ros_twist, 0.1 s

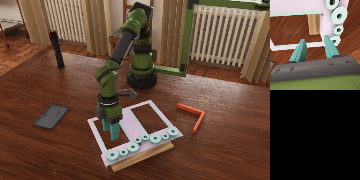R 517 64 880, 10 3 -99, 58 81 8, 49. Camera 1028 359 1478, -76 -30 -58, -35 93 -1

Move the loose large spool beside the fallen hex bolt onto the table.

twist: {linear: {x: 0.028, y: 0.214, z: -0.013}, angular: {x: -0.17, y: 0.21, z: 1.01}}
gripper: {position: 0.049}
